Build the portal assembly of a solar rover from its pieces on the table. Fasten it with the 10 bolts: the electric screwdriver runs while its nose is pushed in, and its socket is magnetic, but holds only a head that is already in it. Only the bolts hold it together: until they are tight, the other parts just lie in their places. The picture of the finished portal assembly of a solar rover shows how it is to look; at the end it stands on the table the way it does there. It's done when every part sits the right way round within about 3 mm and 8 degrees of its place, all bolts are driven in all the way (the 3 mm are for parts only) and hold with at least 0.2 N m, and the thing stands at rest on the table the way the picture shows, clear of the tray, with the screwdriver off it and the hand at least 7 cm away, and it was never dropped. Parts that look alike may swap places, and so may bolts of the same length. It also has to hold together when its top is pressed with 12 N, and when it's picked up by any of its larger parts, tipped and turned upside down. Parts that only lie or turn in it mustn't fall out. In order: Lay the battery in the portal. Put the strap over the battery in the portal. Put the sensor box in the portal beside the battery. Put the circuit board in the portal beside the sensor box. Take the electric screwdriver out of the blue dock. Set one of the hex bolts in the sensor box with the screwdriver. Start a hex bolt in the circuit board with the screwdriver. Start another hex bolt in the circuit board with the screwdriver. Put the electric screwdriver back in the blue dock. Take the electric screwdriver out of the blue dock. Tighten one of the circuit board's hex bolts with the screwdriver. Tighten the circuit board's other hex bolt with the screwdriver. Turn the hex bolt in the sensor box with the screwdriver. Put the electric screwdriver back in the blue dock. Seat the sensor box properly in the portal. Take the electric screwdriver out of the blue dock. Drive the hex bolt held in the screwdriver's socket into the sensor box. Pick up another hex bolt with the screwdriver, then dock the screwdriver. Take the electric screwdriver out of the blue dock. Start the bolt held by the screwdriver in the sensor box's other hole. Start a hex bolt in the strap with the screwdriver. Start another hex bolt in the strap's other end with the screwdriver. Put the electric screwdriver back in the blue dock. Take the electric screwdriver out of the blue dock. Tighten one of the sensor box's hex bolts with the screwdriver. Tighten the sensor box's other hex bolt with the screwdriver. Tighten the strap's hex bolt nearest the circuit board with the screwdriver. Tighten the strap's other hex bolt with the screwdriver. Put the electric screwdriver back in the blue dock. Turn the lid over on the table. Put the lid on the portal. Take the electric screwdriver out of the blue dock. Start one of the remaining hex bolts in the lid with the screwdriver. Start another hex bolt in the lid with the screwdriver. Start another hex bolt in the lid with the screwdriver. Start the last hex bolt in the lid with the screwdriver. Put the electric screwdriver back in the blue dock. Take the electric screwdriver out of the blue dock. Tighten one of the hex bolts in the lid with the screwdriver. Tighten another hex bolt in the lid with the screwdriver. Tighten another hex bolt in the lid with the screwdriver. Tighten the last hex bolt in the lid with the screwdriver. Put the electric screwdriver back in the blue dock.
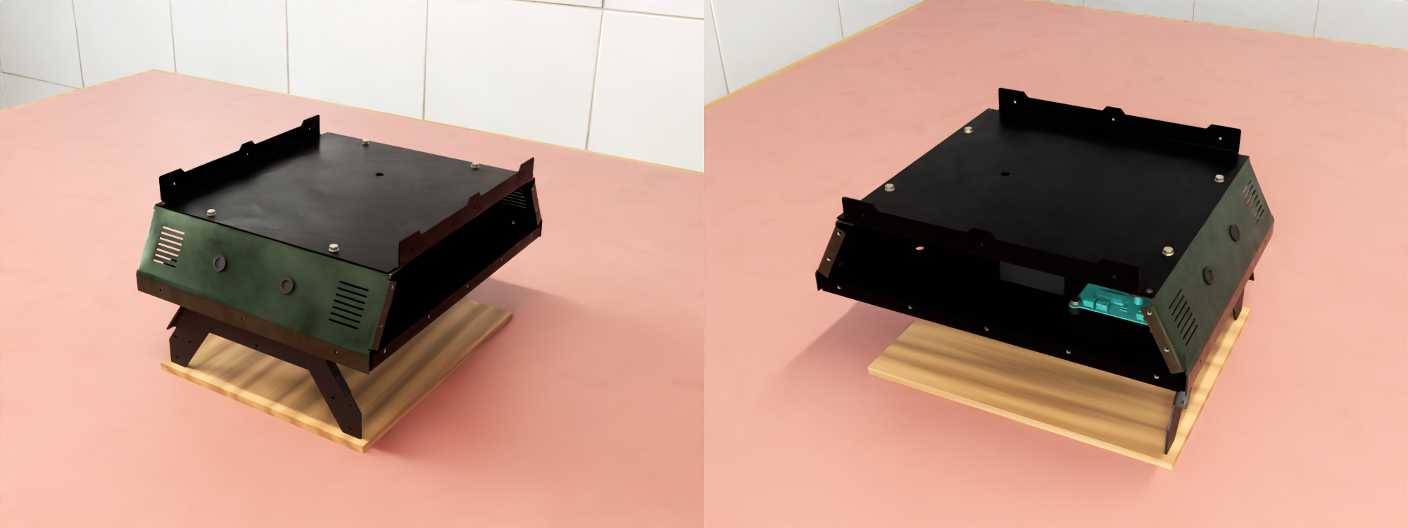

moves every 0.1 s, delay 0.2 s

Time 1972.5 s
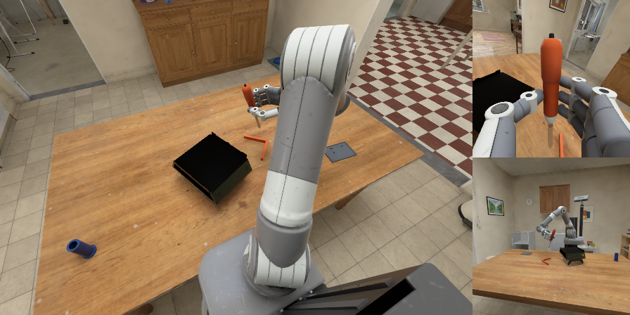C553 R518622409407526527525488596022t500476675i530521678m500521678r470523678e535542329

R461492494496483507500e496512516
R460493495496483507500
R459493494495484507500
R460495493495484506500
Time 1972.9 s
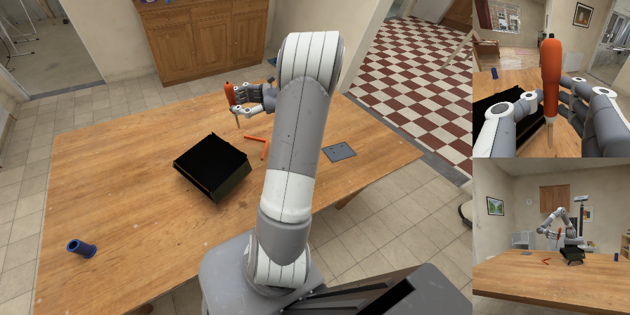C553 R499618405401516501500495600022t500476675i530521678m500521678r470523678e533546334

R459498493495484506500
R460501494495484506500
R462502495495485505500
R472508496496489504500
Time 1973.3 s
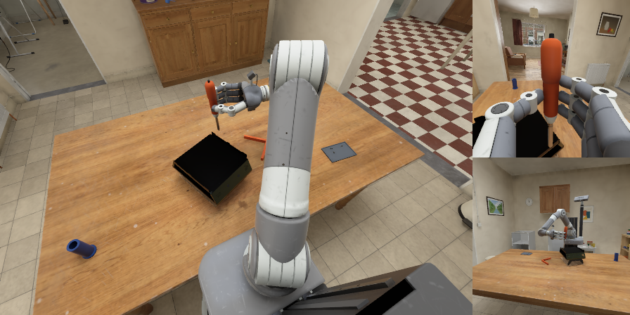C553 R479616401404505472472502596022t500476675i530521678m500521678r470523678e531555344

R483515497498494502500
R493517499499498501500e494513510
R498515499
R500509499
